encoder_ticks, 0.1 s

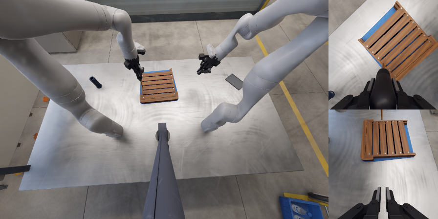R joints -17 17 -4 117 -28 56 121, 402 -283 192, 0 43 -90, 100 0 0, 10. L joints 35 13 7 108 -2 55 14, 393 140 223, 5 -3 -100, -65 -76 -1, 36. Camera -104 -3 800, 36 -2 -93, -6 -100 0
1850,2244,2001,3374,1725,2683,3430,10,2448,2199,2128,3279,2025,2677,2202,36

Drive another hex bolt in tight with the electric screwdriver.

1851,2244,2000,3374,1725,2683,3429,9,2452,2191,2125,3287,2026,2678,2196,24
